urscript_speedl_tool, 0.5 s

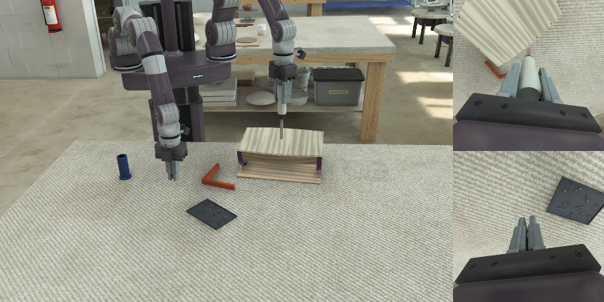R -209 721 1212, -1 100 0, 96 1 -29, 7. L 166 512 1347, -1 100 0, 47 0 -88, 35. Base. Camera 841, -2 46 89, 100 4 0

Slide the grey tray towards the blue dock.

speedl(in_tool([0.016, 0.124, 0.109, 0.00, 0.01, 0.89]), a=5) # right
rq_move(231) # right
speedl(in_tool([0.001, 0.000, 0.000, 0.00, 0.00, 0.00]), a=5) # left
rq_move(188) # left
set_base([0.000, 0.000, 0.000])
